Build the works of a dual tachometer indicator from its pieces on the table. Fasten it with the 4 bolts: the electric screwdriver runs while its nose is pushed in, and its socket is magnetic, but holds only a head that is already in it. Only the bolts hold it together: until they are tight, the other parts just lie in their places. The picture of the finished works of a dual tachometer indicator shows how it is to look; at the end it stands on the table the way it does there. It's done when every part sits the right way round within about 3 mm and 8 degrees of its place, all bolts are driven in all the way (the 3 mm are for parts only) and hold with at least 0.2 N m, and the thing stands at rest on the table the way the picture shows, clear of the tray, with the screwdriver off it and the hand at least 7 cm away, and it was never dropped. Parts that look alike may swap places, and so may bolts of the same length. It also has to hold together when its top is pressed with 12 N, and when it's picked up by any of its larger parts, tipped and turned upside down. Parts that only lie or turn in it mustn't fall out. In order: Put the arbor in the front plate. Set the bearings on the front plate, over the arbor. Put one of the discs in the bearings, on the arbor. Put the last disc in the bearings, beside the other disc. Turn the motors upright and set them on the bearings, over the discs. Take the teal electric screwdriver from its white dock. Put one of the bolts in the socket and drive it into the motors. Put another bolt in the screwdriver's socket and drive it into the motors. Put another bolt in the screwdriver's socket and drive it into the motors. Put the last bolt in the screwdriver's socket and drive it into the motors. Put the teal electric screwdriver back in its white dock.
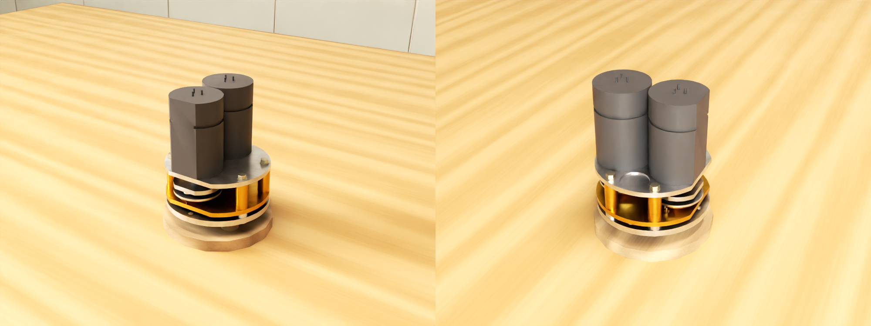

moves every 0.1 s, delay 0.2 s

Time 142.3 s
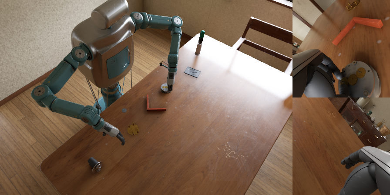C552 R458776394500600500593500462096t515488623i521606624m504606625e369730430 L545814514504600498503502600006t517469607i518440607m506457570e554741606

L501500500t500502500i500498500
Lt500503501i500497500
Lt500503500i500496500
Lt499507500i499491500m500500502
Lt499508501i498491500m500500503
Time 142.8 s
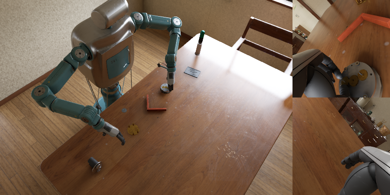C552 R458776394500600500593500462096t515488623i521606624m504606625e369730430 L545814514504600497493503600009t518471607i518438607m506457570e553743607

Lt499509501
Lt499507500m500500502
Lt499506499i500499500
L500501501i500499500
L500499500t500503500e501496499
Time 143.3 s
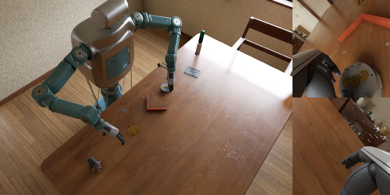C552 R457776394500600500593500462096t515488623i521606624m504606625e369730430 L545814514504600497493503600023t516480606i517428608m506457574e553743607

L500497500
L500493500t501501500
L502488501501500502500t501497500
L505483500503500504500t501496500
L506482500503500504500t500496500
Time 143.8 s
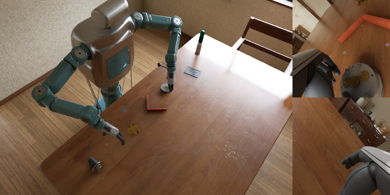C552 R458776394500600500593500462096t515488623i521606624m504606625e369730430 L545812514504600497493503600026t516483606i517427608m506457574e553741607

L505484500
L503489501
hold
hold
hold
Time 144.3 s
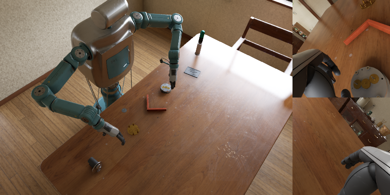C552 R458776394500600500593500462096t515488623i521606624m504606625e369730430 L547805514500600500493500600022t517479606i517427608m506457574e554737608

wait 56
Ri498500500m500487500
Ri496500500m500461491
Ri495500500m501443468
Rm502453453
Ri498500500m502476459
